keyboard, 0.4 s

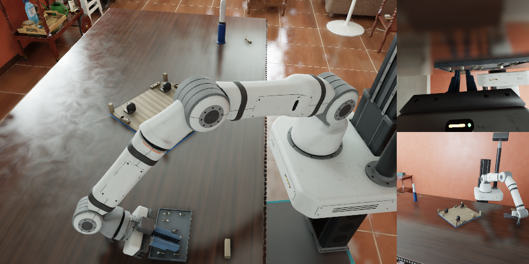R -60 756 390, 86 50 -5, 6 0 100, 13. Base. Camera 776, 0 68 73, 100 0 0

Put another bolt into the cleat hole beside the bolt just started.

> f3 w1
